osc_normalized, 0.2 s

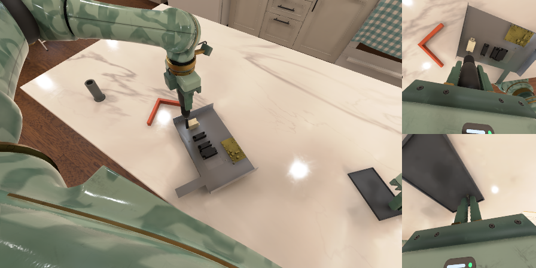R 500 -429 21, -28 -13 -95, 40 -91 1, 8. L 439 253 179, -1 1 -100, -52 -85 0, 34. Base. Head 28 58. Camera 127 32 599, 47 25 -85, 47 -88 0

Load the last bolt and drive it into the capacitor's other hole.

[-0.007, -0.003, 0.019, 0.061, -0.135, -0.001, 0.84, -0.001, -0.003, -0.005, 0.000, 0.000, 0.000, 0.55, 0.000, 0.000, 0.000, 0.000, 0.000]
